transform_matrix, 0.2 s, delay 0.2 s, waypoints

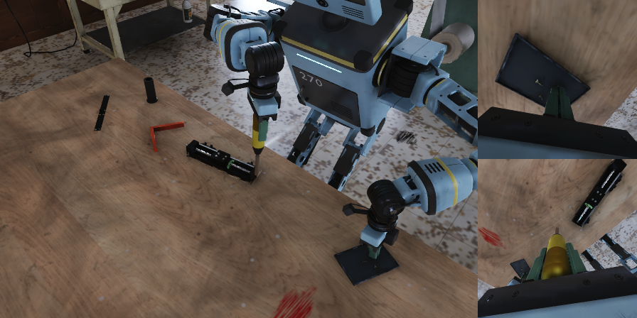R 517 61 283, 0 0 -100, -54 -84 0, 35. L 439 431 18, -1 14 -99, -100 0 1, 2. Base. Camera 1092 535 879, -53 -50 -68, -70 72 1
right matrix: 0.842 -0.539 0.001 0.517 -0.539 -0.842 0.001 0.061 0.001 -0.001 -1.000 0.283; gripper: 0.035
left matrix: 0.000 -1.000 -0.007 0.439 -0.990 -0.001 0.141 0.431 -0.141 0.007 -0.990 0.018; gripper: 0.002
base: 0.000 0.000 0.000

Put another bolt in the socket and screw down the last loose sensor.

right matrix: 0.842 -0.539 0.002 0.516 -0.539 -0.842 0.001 0.061 0.001 -0.002 -1.000 0.283; gripper: 0.025
left matrix: -0.005 -1.000 -0.006 0.439 -0.990 0.004 0.139 0.431 -0.139 0.007 -0.990 0.018; gripper: 0.010
